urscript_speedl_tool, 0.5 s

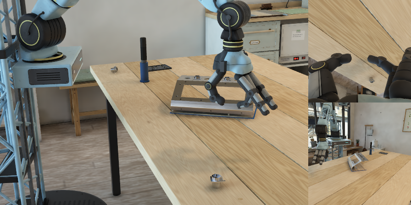R 223 447 1339, -1 100 0, 81 1 -59, 42, tips 0 -34 158, 30 125 157, 0 32 160, -30 125 157. Camera 579, -1 31 95, 100 3 0

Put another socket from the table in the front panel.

speedl(in_tool([-0.212, 0.071, 0.039, 0.01, 0.01, 1.18]), a=5)
rq_move(184)
set_thumb([0.000, 0.000, 0.000])
set_index([0.000, 0.000, 0.000])
set_middle([0.000, 0.000, 0.000])
set_ring([0.000, 0.000, 0.000])
